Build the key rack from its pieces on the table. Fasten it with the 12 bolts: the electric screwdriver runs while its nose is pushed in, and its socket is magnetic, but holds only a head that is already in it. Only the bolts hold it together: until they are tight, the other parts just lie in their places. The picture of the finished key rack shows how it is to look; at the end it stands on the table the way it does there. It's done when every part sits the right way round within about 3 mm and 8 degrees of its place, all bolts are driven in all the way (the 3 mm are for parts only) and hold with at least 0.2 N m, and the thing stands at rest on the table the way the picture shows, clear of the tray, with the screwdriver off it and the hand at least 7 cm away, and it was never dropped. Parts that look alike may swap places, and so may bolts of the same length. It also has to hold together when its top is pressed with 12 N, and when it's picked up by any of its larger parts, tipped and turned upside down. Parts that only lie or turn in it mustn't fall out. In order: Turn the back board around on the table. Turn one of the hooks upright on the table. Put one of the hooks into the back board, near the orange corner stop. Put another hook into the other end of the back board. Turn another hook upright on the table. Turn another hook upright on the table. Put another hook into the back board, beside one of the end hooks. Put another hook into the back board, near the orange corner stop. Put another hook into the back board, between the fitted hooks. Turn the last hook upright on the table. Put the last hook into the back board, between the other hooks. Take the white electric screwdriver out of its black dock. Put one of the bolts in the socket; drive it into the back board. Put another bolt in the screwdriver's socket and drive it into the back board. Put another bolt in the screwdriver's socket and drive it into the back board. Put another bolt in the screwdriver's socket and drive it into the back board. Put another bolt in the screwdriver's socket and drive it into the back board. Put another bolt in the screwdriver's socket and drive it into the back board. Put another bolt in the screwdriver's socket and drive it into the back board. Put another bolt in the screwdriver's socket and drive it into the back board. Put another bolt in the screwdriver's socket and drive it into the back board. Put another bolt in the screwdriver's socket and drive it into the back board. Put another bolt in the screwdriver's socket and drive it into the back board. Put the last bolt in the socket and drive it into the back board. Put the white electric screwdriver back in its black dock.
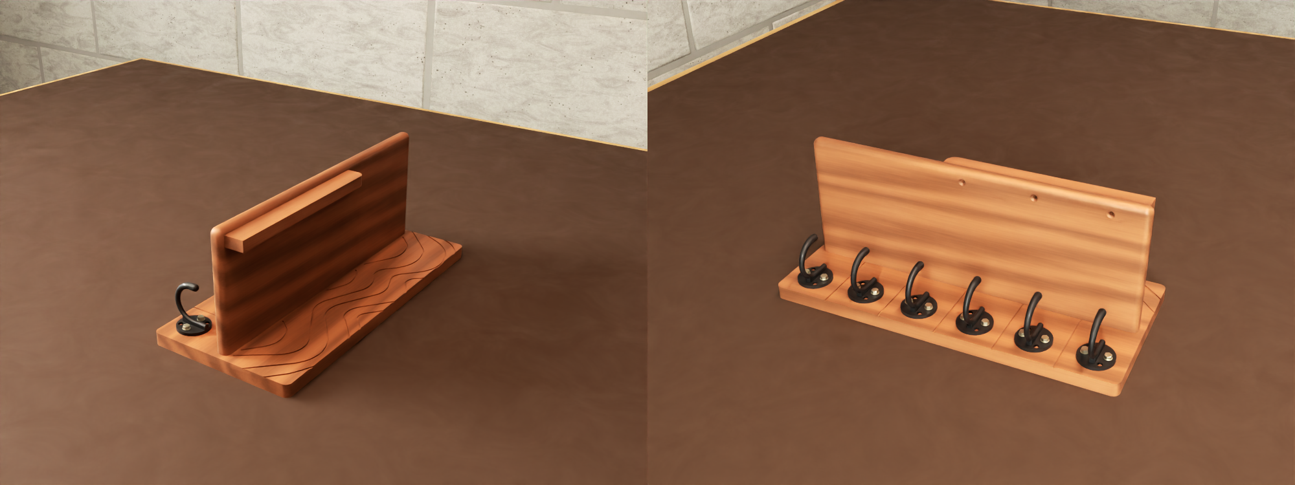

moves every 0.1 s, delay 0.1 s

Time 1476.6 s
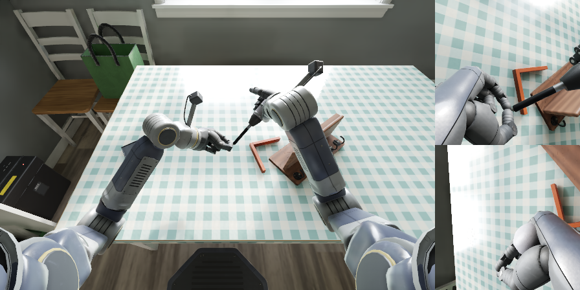C553 R532589369451520585562576519000t512527623i521528615m506538573r490538573l478537572e576615287 L513614335587543479508443418000t518462606i519449608m507456566r490458559l478459554e426622277 E500553

hold
R500498499
Re495502499
hold
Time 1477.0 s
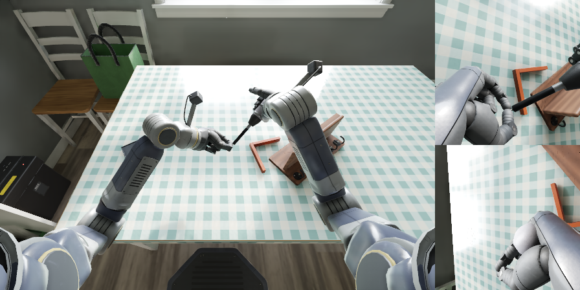C553 R531589370451520585562576518000t512527623i521528615m506538574r490538573l478537572e576615287 L513614335588543479508443418000t518462606i519449608m507456566r490458559l478459554e426622277 E500553

Re494504498
R499500498
hold
hold
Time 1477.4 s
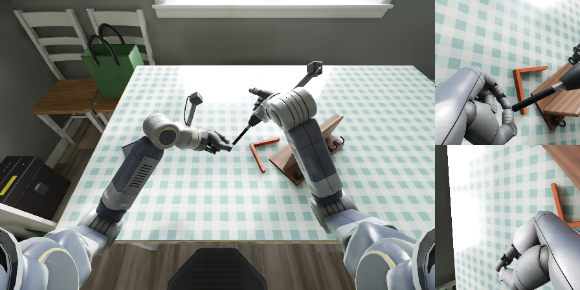C553 R531590369451520585562576518000t512527623i521528615m506538573r490538573l478537572e574617286 L513614335587543478508443418000t517462606i519449608m507456566r490458559l478459554e426623277 E500553

R500499499
R501498500
R502497500
R503497500
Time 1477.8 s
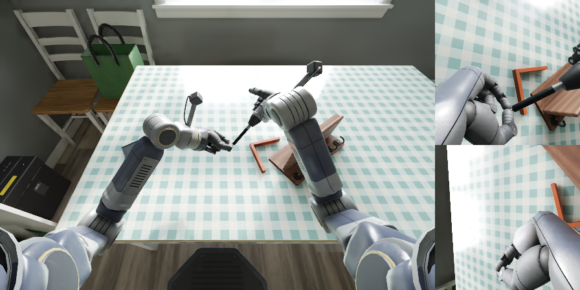C553 R531590370450520585562576518000t512527623i521528615m506538574r490538573l478537572e574617286 L513614335588543479508443418000t518462606i519449608m507456566r490458559l478459554e426623277 E500553

R503497501
hold
hold
L500500499t500499500i501504497
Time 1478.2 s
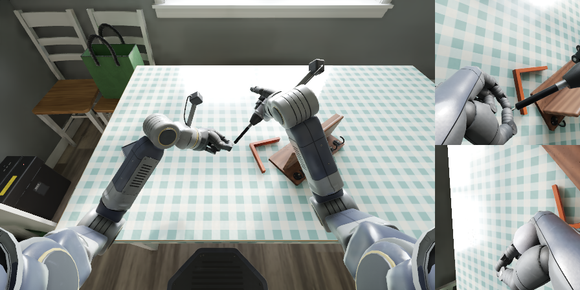C553 R532589370451520585562576518000t512527623i521528615m506538574r490538573l478537572e575616287 L513614335587543478508443418000t518460605i519449608m507456566r490458559l478459554e426623277 E500553

hold
L500499498i501504498
hold
hold
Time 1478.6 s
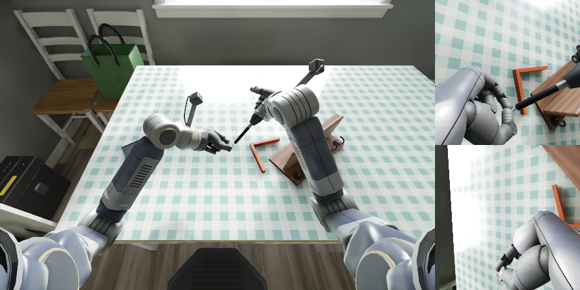C553 R532589370451520585562576518000t512527623i521528614m506538574r490538573l478537572e575616287 L513614335587543478508443418000t518461605i520451607m507456566r490458559l478459554e426623277 E500553

L500500499i500502499
Lt500498500
hold
hold
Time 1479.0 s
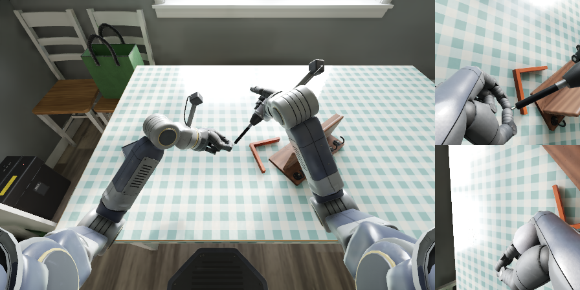C553 R532589370450520585562576519000t512527623i521528614m506538574r490538573l478537572e575616286 L513614335587543479508443418000t518461605i519451608m507456566r490458559l478459554e426623277 E500553

hold
hold
hold
hold
hold
hold
hold
hold
hold
hold
Ri502490492
hold
hold
hold
hold
hold
hold
hold
hold
hold
hold
hold
hold
hold
hold
hold
Ri502489491
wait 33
Li500501498
Lt500501500i500497499m500500502r500500502l501500501
Lt500506501i499491500m500502504r500500503l500500502
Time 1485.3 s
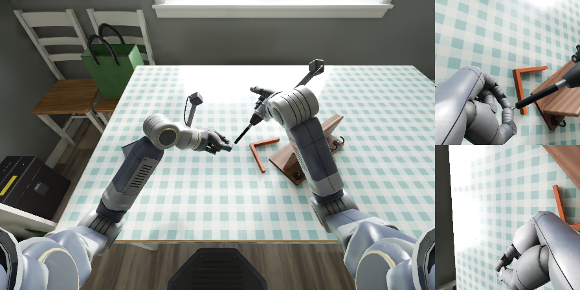C553 R532589370450519585562576519000t512527623i521527614m506538574r490538573l478537572e575616286 L513614335587543479508443418000t517461605i519450608m507456566r490458559l478459554e426623277 E500553

Lt500509502i498488501m500502505r500500504l501502504
Lt500507501r500500503
Li499495500m500500502l500501503
Ri502490492 Lm500499502r500500502
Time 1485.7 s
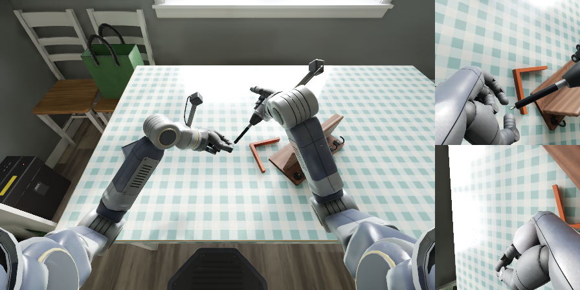C553 R532589370451519585562576519000t512527623i521527614m506538573r490538573l478537572e575616286 L513614335587543478508443418005t517468606i518438608m507458572r490459563l479461558e426623277 E500553

Lm499498502
R501498499 L498500498r500501501l500500501
R505494502 L495504496m500499501r500501501
R509489505500499499500 L489507493500500501500
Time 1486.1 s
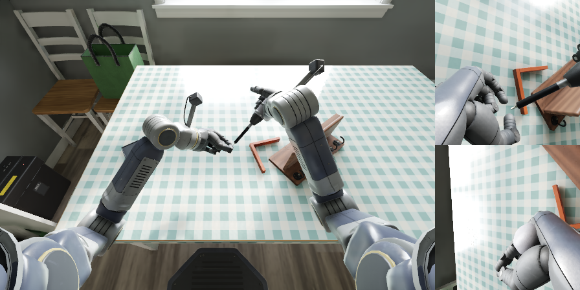C553 R533589370451519585562576519000t512527623i521528615m506538573r490538573l478537572e575616287 L512614334587543479508443418007t517469606i518437608m506457574r490459565l478461559e426623276 E500553

R508487505502494497500 L479507492501501505500
R506487503504488494500 L469506494502502509500
R503489496508480490500 L460503497504502513500e484495499
R500491487512475488500 L455500499504503516500
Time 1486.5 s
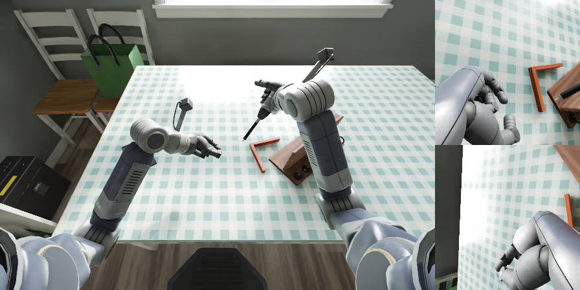C553 R535584372441519579564571531000t512527623i521528615m506538573r490538573l478537572e578615287 L501618332583552478512446417008t517469606i518437608m507456574r490460566l478461560e424625271 E500553

R499495478514473489500 L453497501505503518500
R500497472515472490500 L453495503505503518500
R503499466516472491500 L453494505505504517500e476483509
R505501462517472493500i502489491 L453493507505504517500
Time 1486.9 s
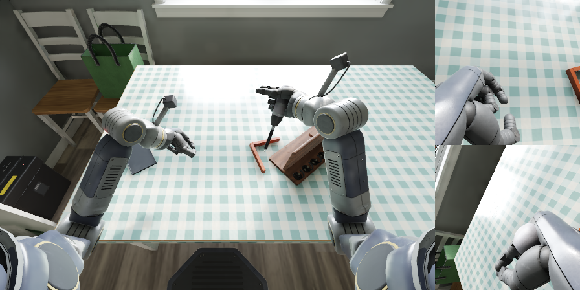C553 R534582362417515553553550569000t512527623i521528615m506538573r490538573l478537572e582621273 L480617334566573480521457412008t517469606i518437608m507456574r490460566l478461560e416620273 E500553

R510504458518472495500 L454493506505503517500
R515506455519472497500 L455494504505502516500
R522509452519471499500 L455494504505502515500e480486496
R526513450518472501500 L455494506505503515500
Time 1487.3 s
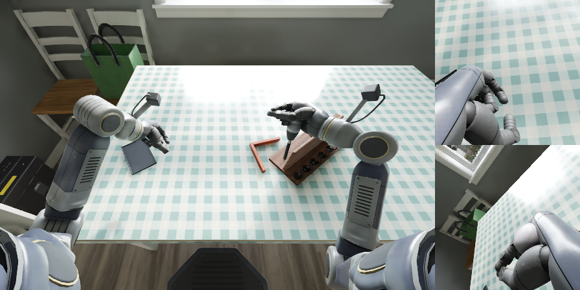C553 R539584342402510519521524595000t512527623i521528615m506538573r490538573l478537572e577629254 L459615337545588484526470408008t517469606i518437608m507456574r490460566l478461560e406614274 E500553

R529517453517474502500 L455494507505503515500
R527520460514478502500 L456494507505502514500
R519523476508486501500 L455494506506502513500e483490487
R509525490503493500500 L453495506505502512500
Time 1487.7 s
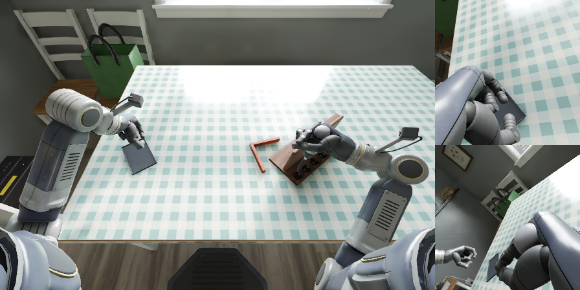C553 R551591323401506489489500599000t512527623i521528615m506538573r490538573l478537572e570631247 L439613341525596490527483405008t517469606i518437608m507456574r490460566l478461560e398609271 E500553

R502524497 L452496506505502511500
R499519499 L452497506505502510500
R499510499 L453496504504502509500e489494483
L455496503503501508500
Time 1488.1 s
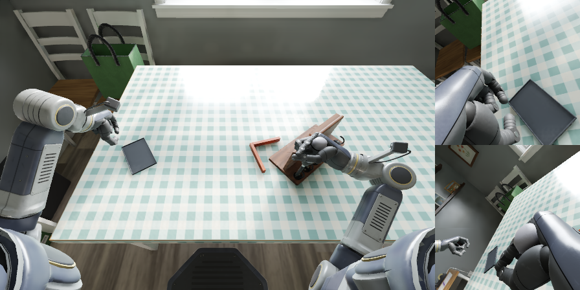C553 R552600322401505485485499599000t512527623i521528615m506538573r490538573l478537572e567632246 L417612344509600496526494404008t517469606i518437608m507456574r490460566l478461560e393606264 E500553

L456497504503501506500
L459498504503501504500e493495489
L469498503502500503500
R500499499501500499500 L480498502
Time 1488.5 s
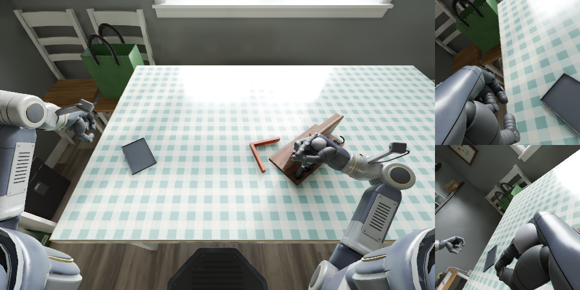C553 R552600322401506485485500599000t512527623i521528615m506538573r490538573l478537572e567632246 L400611346501600500525499403008t517469606i518437608m507456574r490460566l478461560e389603258 E500553

L491498501
hold
hold
hold
hold
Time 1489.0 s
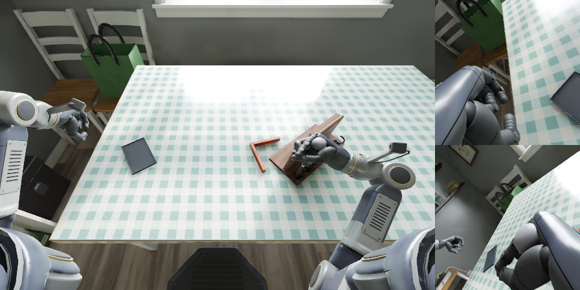C553 R552600322401506485485499599000t512527623i521528614m506538573r490538573l478537572e567632246 L395610347500600500525500403008t517469606i518437608m507456574r490460566l478461560e388602258 E500553

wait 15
Ri502490492
hold
hold
hold
hold
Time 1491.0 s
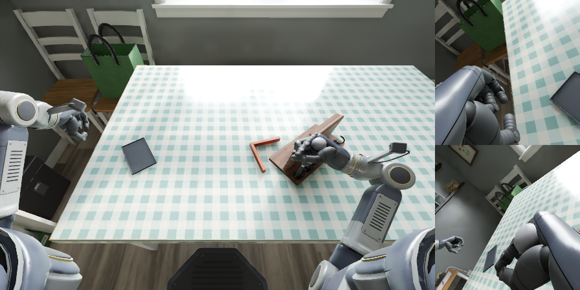C553 R552600322401506485485499599000t512527623i521528615m506538573r490538573l478537572e567632246 L395610347500600500525500403008t517469606i518437608m507456574r490460566l478461560e388602258 E500553

hold
hold
hold
hold
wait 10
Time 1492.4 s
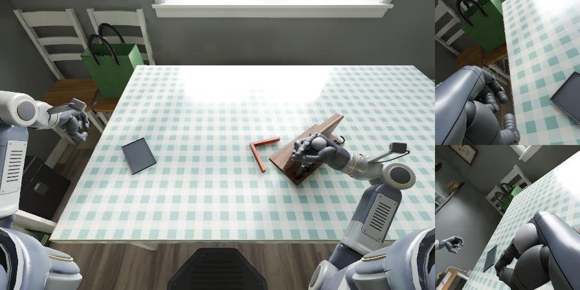C553 R552600322401506485485499599000t512527623i521528615m506538573r490538573l478537572e567632246 L395610347500600500525500403008t517469606i518437608m507456574r490460566l478461560e388602258 E500553

hold
R501500499
R502501499
R503502500
R503502500
R503502499
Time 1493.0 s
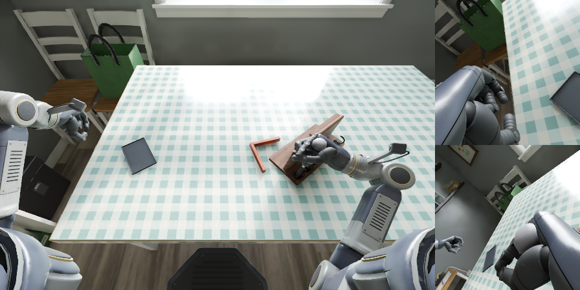C553 R553601323401506485485499599000t512527623i521528615m506538573r490538573l478537572e567632246 L395610347500600500525500403008t517469606i518437608m507456574r490460566l478461560e388602258 E500553

R503501498e504498498
R502501499
R499501501500500498500
R497502501 L500500499
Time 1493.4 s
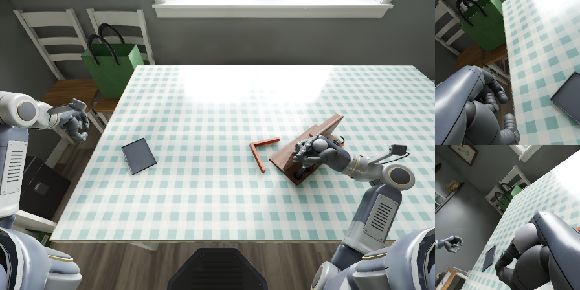C553 R554602323401506485485499599000t512527623i521528615m506538573r490538573l478537572e568632245 L395610347500600500525500403008t517469606i518437608m507456574r490460566l478461560e388602258 E500553

R498501501
R500499499
R503498496
R504499494
